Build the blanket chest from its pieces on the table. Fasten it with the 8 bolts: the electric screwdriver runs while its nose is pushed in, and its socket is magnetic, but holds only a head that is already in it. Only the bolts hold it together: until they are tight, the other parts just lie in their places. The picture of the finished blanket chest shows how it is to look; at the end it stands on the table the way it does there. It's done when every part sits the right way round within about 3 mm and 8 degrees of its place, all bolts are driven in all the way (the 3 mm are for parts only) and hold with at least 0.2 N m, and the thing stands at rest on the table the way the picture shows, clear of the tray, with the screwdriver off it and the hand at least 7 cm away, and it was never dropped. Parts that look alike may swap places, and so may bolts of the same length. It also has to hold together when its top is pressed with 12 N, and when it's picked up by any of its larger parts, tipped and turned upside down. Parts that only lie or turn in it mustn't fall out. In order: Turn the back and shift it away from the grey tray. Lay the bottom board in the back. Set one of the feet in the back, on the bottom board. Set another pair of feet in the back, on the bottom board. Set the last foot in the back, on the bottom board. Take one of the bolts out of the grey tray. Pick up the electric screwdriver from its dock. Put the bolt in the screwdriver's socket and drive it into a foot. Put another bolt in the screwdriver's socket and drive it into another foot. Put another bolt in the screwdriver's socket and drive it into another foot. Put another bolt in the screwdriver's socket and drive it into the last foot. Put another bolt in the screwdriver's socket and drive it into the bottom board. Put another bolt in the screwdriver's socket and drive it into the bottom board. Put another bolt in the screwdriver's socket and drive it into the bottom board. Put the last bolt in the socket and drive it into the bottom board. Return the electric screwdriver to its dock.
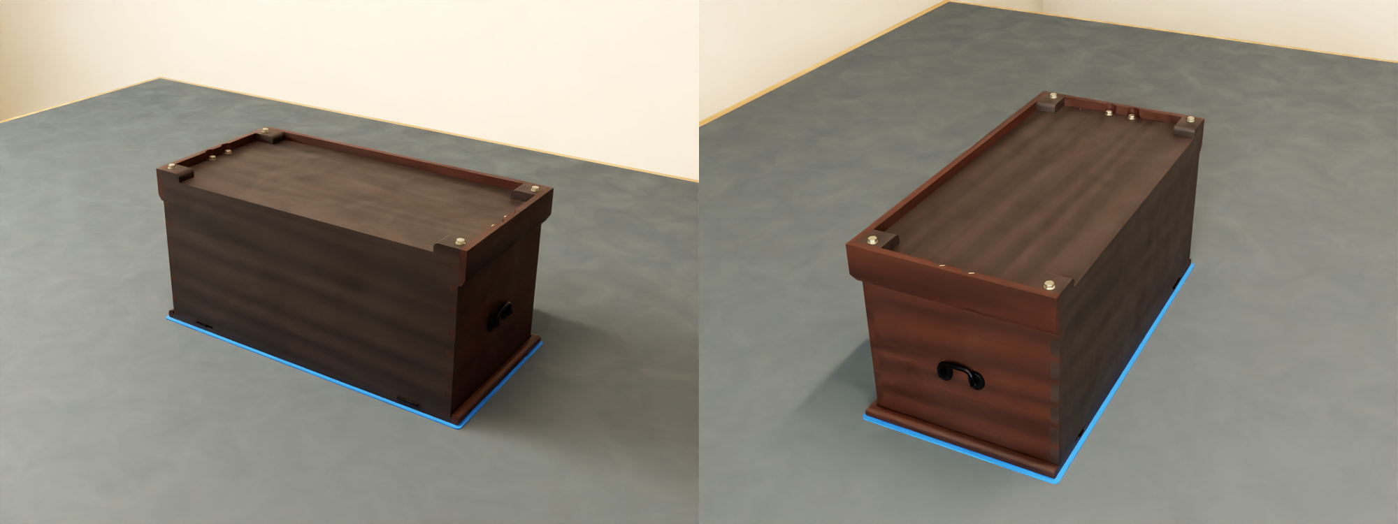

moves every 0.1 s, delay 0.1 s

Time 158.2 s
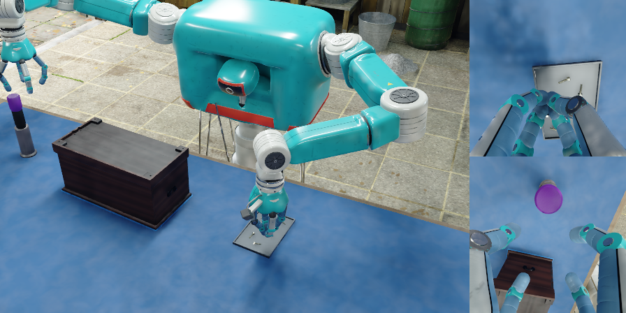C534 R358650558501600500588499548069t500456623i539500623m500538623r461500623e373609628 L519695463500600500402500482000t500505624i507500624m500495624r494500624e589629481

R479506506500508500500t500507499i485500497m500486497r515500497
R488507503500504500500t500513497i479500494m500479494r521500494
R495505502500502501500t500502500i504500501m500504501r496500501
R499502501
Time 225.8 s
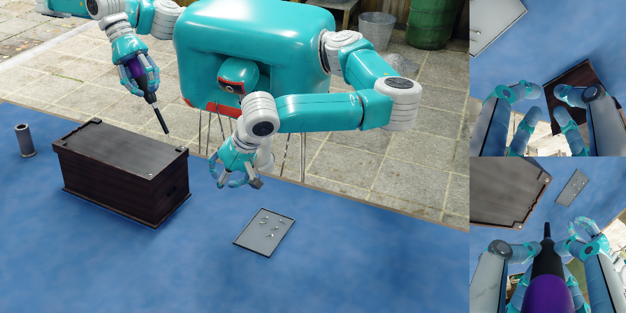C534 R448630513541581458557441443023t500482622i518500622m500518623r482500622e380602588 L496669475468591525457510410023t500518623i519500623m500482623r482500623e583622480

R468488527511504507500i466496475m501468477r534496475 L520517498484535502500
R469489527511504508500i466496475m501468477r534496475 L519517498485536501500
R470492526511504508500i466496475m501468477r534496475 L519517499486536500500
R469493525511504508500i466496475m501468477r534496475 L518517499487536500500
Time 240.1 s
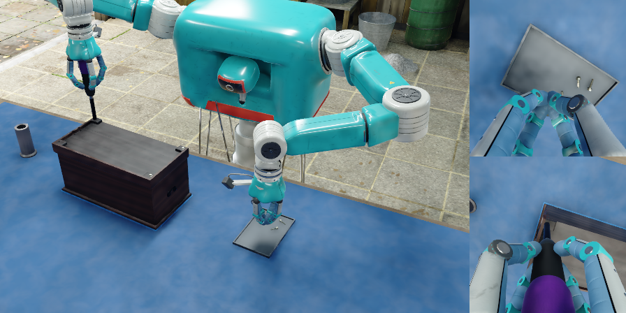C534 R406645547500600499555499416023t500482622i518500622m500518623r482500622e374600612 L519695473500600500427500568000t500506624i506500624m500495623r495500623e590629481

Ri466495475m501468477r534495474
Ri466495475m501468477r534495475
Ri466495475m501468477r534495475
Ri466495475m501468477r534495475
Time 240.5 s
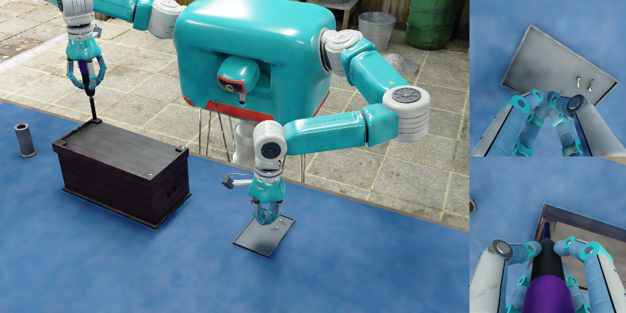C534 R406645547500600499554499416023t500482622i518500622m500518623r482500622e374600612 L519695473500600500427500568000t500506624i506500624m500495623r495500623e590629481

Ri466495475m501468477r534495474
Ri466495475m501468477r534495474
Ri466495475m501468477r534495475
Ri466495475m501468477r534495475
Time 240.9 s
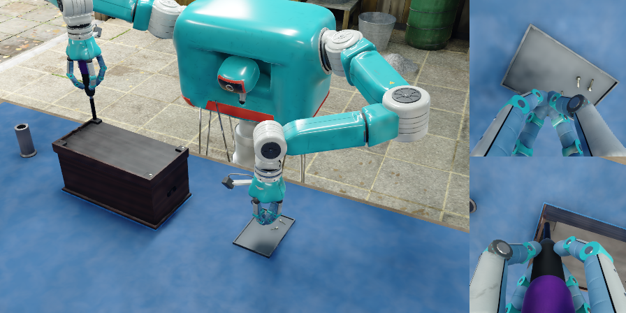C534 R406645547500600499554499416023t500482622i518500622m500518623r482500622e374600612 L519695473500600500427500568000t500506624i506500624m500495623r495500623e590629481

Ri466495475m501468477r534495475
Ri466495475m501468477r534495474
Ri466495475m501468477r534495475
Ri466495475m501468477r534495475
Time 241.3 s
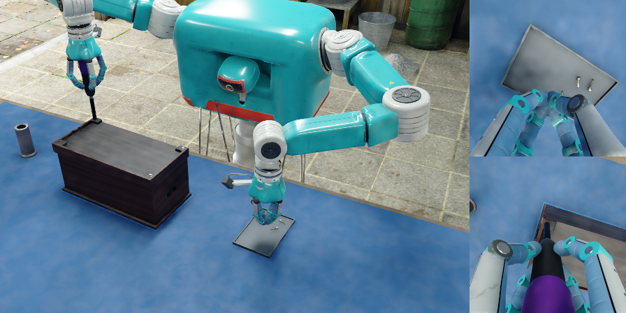C534 R406645547500600499554499416023t500482622i518500622m500518623r482500622e374600612 L519695473500600500427500568000t500506624i506500624m500495623r495500623e590629481

Ri466495475m501468477r534495475
Ri466495475m501468477r534495474
Ri466495475m501468477r534495475
Ri466495475m501468477r534495475
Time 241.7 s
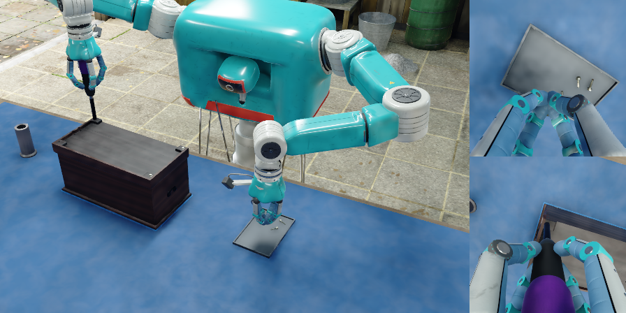C534 R406645547500600499554499416023t500482622i518500622m500518623r482500622e374600612 L519695473500600500427500568000t500506624i506500624m500495623r495500623e590629481

Ri466495475m501468477r534495475
Ri466495476m501468478r534495475
Ri466495476m501468478r534495475
Ri466495476m501468478r534495475
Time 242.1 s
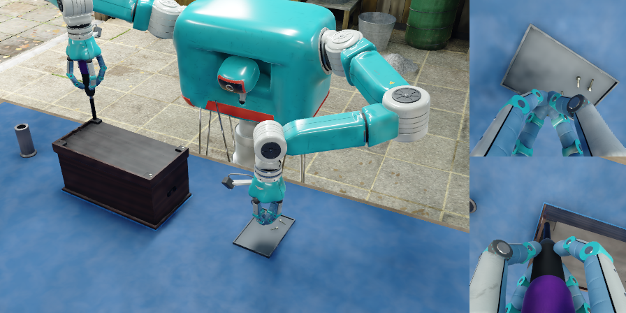C534 R406645547500600499554499416023t500482622i518500622m500518623r482500622e374600612 L519695473500600500427500568000t500506624i506500624m500495623r495500623e590629481

Ri466495475m501468477r534495475
Ri466495475m501468477r534495475
Ri466495476m501468478r534495475
Ri466495476m501468478r534495475
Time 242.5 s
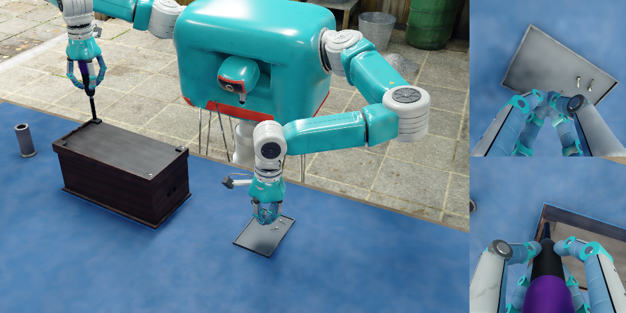C534 R406645547500600499554499416023t500482622i518500622m500518623r482500622e374600612 L519695473500600500427500568000t500506624i506500624m500495623r495500623e590629481

Ri466495476m501468478r534495475
Ri466495476m501468478r534495475
Ri466495476m501468478r534495475
Ri466495476m501468478r534495475
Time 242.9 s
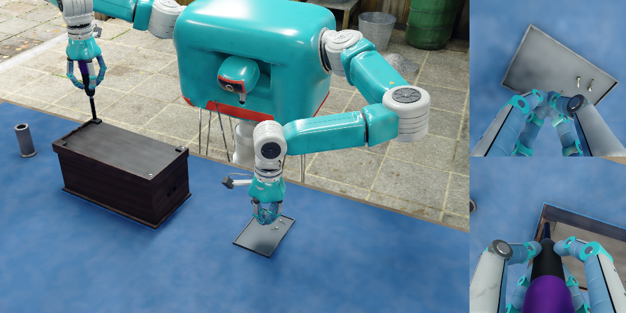C534 R406645547500600499554499416023t500482622i518500622m500518623r482500622e374600612 L519695473500600500427500568000t500506624i506500624m500495623r495500623e590629481

Ri466495476m501468478r534495475 L500498501500499500500
R500501500i466495476m501468478r534495475 L498496501500495501500
R501497500i466495476m501468478r534495475e502497500 L494494502501489502500
R501491500i466495476m501468478r534495475 L490490502503482503500
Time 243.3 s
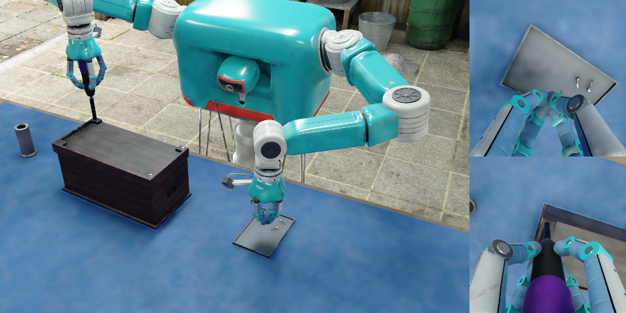C534 R406644547500600499554499416023t500482622i518500622m500518623r482500622e374600612 L518694473499600501425499566000t500506624i506500624m500495623r495500623e590629481

R502485499499500498500i466495476m501468478r534495475 L487487503505475504500
R506477495497500497500t500525484i466495475m501468477r534495475 L484483504506468504500
R511473492496500495500i466495475m501468477r534495475 L482482506507464504500e492494499
R516474487494500492500t500524485i466495475m501468477r534495475 L481481506508463504500
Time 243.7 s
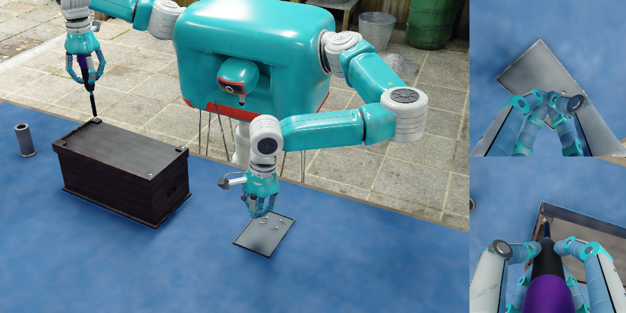C534 R407639546503600498554497416023t500482622i518500622m500518623r482500622e375598612 L512689474493600506406492534000t500506624i506500624m500495623r495500623e588629481

R519477483492500490500i466495475m501468477r534495474 L480481506510462503500
R522483480491500488500i466495475m501468477r534495475 L481482506511462502500
R525487478490500487500i466495475m501468477r534495475 L481480506511463502500
R525492478489500487500i466495475m501468477r534495475 L481481506512464501500
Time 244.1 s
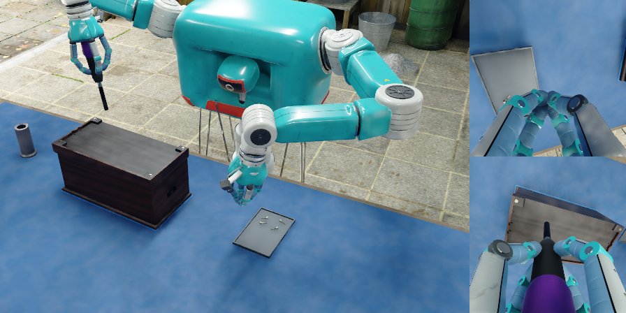C534 R415630538517598487553480418023t500482622i518500622m500518623r482500622e376596608 L503682477483598514404487476000t500506624i506500624m500495623r495500623e584627480

R526495478489500487500i466495475m501468477r534495475 L481480506514464501500
R527497478490500487500i466495475m501468477r534495475 L481481506515464500500
R528499477490500487500i466495475m501468477r534495475 L481482505515464498500
R529502476490500487500i466495475m501468477r534495475 L481481505516464498500
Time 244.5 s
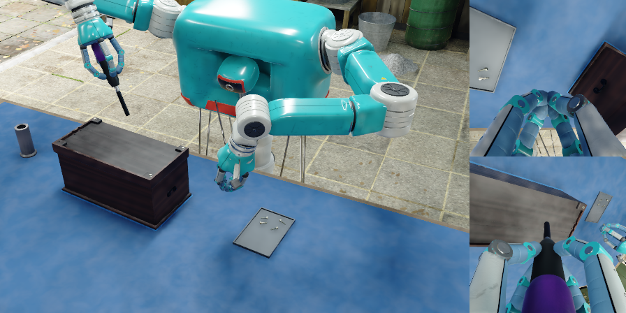C534 R427628528536589472546457422023t500482622i518500622m500518623r482500622e376599604 L495674479473594521431497427000t500506624i506500624m500495623r495500623e581625480

R529505475490500487500i466495475m501468477r534495475e501510486 L481481506517465498500e491491499
R530507474490500487500i466495475m501468477r534495475 L482482505517468497500
R531509474491500488500i466495475m501468477r534495475 L483483504516471497500
R530511475492500490500i466495475m501468477r534495475 L486485504513476497500
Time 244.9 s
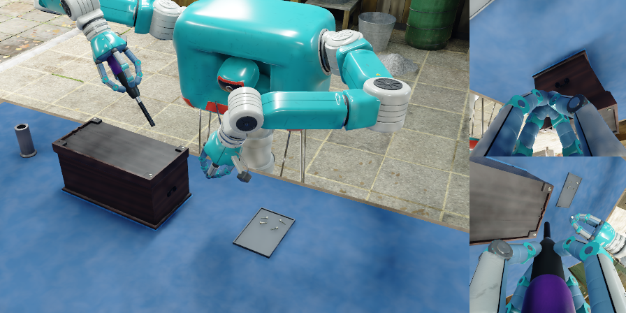C534 R442631514554574459535436431023t500482622i518500622m500518623r482500622e376606595 L485666482463588529482524405000t500506624i506500624m500495623r495500623e575622480

R528512477493500492500i466495475m501468477r534495475 L491490503510483497500
R523512481495500494500i466495475m501468477r534495475 L496494502506490499500
R518511486496500496500i466495475m501468477r534495475e505506485 L498497502503496500500
R512507492i466495475m501468477r534495475 L500498501501499500500
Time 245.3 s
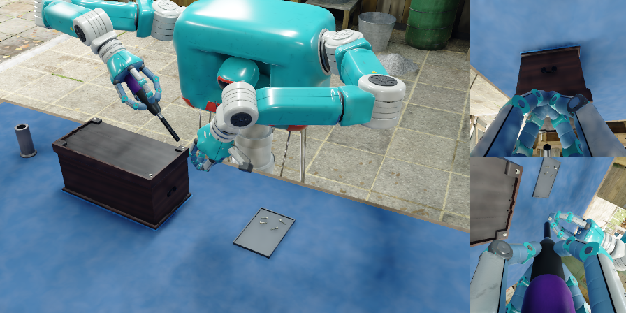C534 R452637505561564454528428437023t500482622i518500622m500518623r482500622e378611588 L481662482459586531504536407000t500506624i506500624m500495623r495500623e574621480

R507503497i466495475m501468477r534495475
R503501499i466495475m501468477r534495475
Rt500523485i466495475m501468477r534495475
R500498501i466495475m501468477r534495475
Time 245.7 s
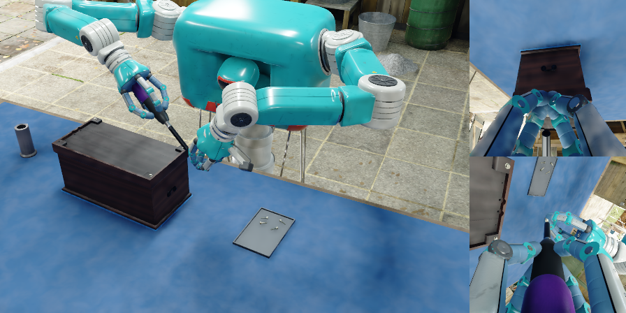C534 R456639502562562452526426438023t500482622i518500622m500518623r482500622e379611585 L481662482459585532505537407000t500506624i506500624m500495623r495500623e574621480

Rt500524485i466495475m501468477r534495475
Ri466495475m501468477r534495475
Ri466495475m501468477r534495475
Ri466495475m501468477r534495475
Ri466495475m501468477r534495475
Ri466495475m501468477r534495475
Ri466495475m501468477r534495475
Ri466495475m501468477r534495475
Ri466495475m501468477r534495475
Ri466495475m501468477r534495475
Ri466495475m501468477r534495475
R502499499501500500500i466495475m501468477r534495475
R506503493503499499500i466495475m501468477r534495475
R509507489504498499500i466495475m501468477r534495475
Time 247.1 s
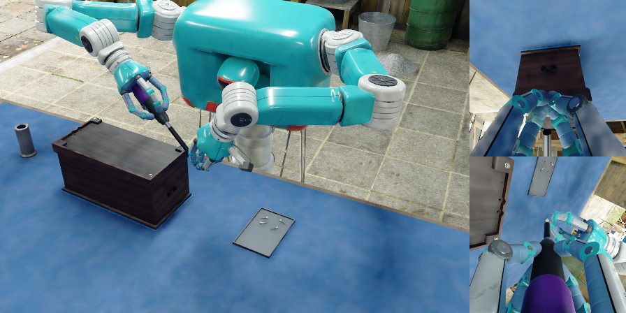C534 R457640501563563454526427437023t500482622i518500622m500518623r482500622e380612582 L481662483459585532505537407000t500506624i506500624m500495623r495500623e574621480

R507506491i466495475m501468477r534495475
R505503496i466495475m501468477r534495475
R504501499i466495475m501468477r534495475 L500498502
R502500499i466495475m501468477r534495475
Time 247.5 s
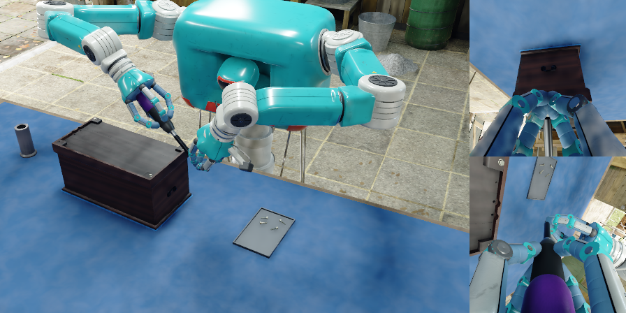C534 R459643498564563456527428436023t500482622i518500622m500518623r482500622e382613579 L481662482459585532505537407000t500506624i506500624m500495623r495500623e574621480

R502499499i466495475m501468477r534495475
R502498500497497502500t500523486i466495475r534495475
R502498501488488508500i466495475m501468477r534495475
R501499501480480513500i466495475m501468477r534495475
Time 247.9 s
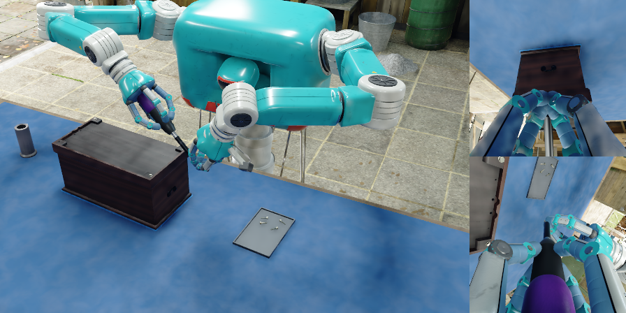C534 R460643497564563456532427440023t500482622i518500622m500518623r482500622e382614578 L481662482459585532505537407000t500506624i506500624m500495623r495500623e574621480

R501499501477477516500t500524485i466495475m501468477r534495475
R501499501477477516500i466495475m501468477r534495475e501506498
R501499501477477516500i466495475m501468477r534495475 Le500501500
R501498500477477516500t500523486i466495475m501468477r534495475
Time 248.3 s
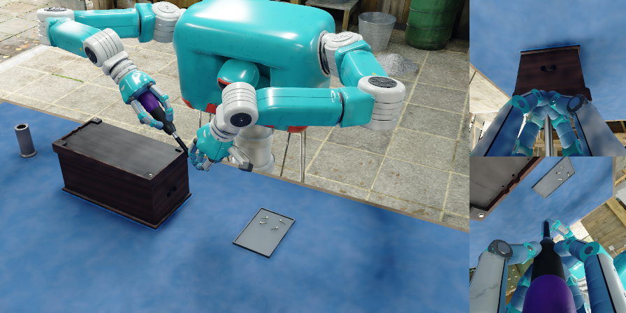C534 R460644497564564457566426488023t500482622i518500622m500518623r482500622e382618577 L481662482459585532505537407000t500506624i506500624m500495623r495500623e574622480

R501496501476476516500i466495475r534495475
R502500502484482513500i466495475m501468477r534495475
R503495499503501503500t500524485i466495475m501468477r534495475
R505492497519517495500i466495475m501468477r534495475
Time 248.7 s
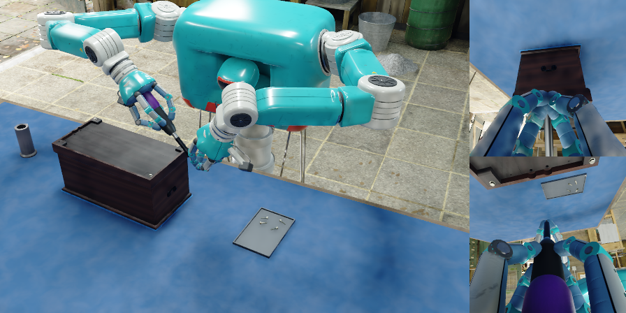C534 R460643497563565458577439520023t500482622i518500622m500518623r482500622e382619576 L481662482459585532505537407000t500506624i506500624m500495623r495500623e574621480

R506491497525524492500i466495475m501468477r534495475
R506492497526526491500t500523486i466495475m501468477r534495475
R505493497525527491500i466495475m501468477r534495475
R504494498521524493500i466495475m501468477r534495475
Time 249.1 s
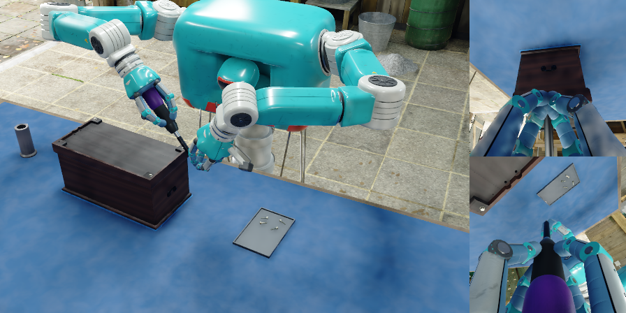C534 R462641495557573462566432468023t500482622i518500622m500518623r482500622e386612572 L481662482459585532505537407000t500506624i506500624m500495623r495500623e574621480

R503496500511514496500t500524485i466494475m501468477r534494475
Ri466494475m501468477r534494475
R499497502i466494475m501468477r534494475
R499496502t500523486i466494475m501468477r534494475
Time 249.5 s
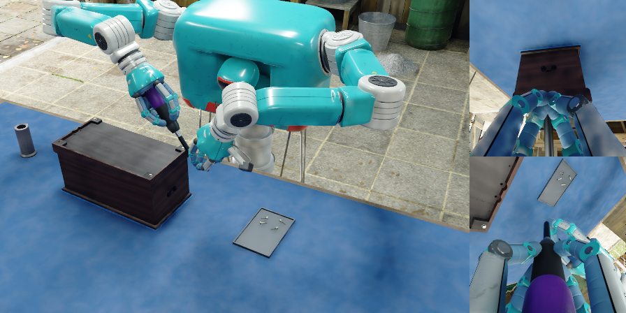C534 R463640495554576463556435448023t500482622i518500622m500518623r482500622e389608570 L481662482459585532505537407000t500506624i506500624m500495623r495500623e574621480

R499496502i466494475m501468477r534494475
Rt500524485i466494475m501468477r534494475
Ri466494475m501468477r534494475
Ri466494475m501468477r534494475
Ri466494475m501468477r534494475
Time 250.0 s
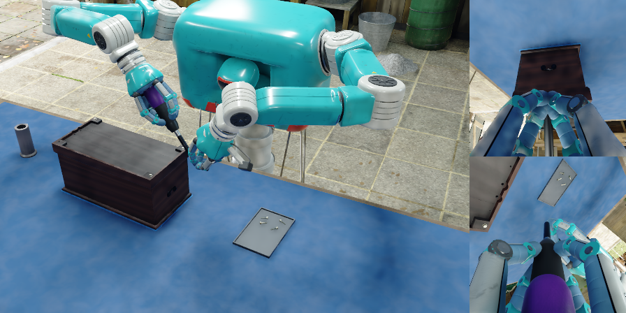C534 R463640495554576463556435448023t500482622i518500622m500518623r482500622e389608570 L481662483459585532505537407000t500506624i506500624m500495623r495500623e574621480

R500497501i466494475m501468477r534494475 Lt500486491i480500486m500518487r518500487
Ri466494475m501468477r534494475 Lt500497495i493500493m500505494r505500494
Ri466494475m501468477r534494475 L502498501t500510499i508500498m500491499r491500499
Ri466494475m501468477r534494475 L501498501t500513500i512500499m500487500r486500500
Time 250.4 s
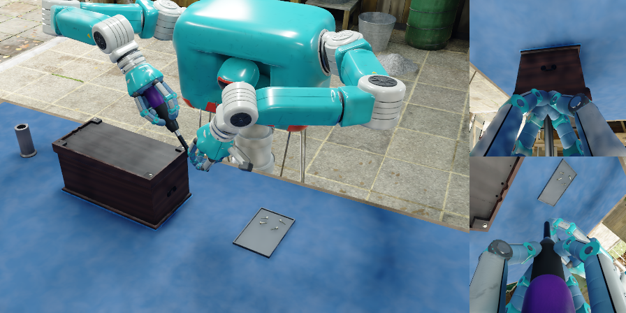C534 R463640495554576463556435448023t500482622i518500622m500518623r482500622e389608570 L481662482459585532505537407000t500507623i507500623m500494622r494500623e574621480

Ri466494475m501468477r534494475 L500498501t500511500
Ri466494475m501468477r534494475
Ri466494475m501468477r534494475 Li504500501r496500501
Ri466494475m501468477r534494475
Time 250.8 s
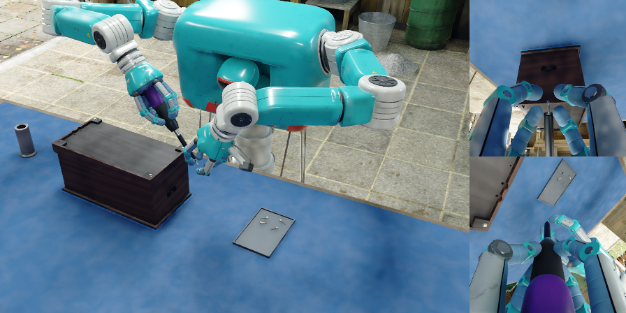C534 R463640495554576463556435448023t500482622i518500622m500518623r482500622e389608571 L481662482459585532505537407023t500519623i518500623m500482623r482500623e574621480

Ri466494475m501468477r533494475
Ri466494475m501468477r533494475
Ri466494475m501469477r533494475
Ri466494475m501469477r534494475
Ri466494475m501469477r534494475
Ri466494475r533494475
Ri466494475m501469478r533494475
Ri466494475m501469478r533494475
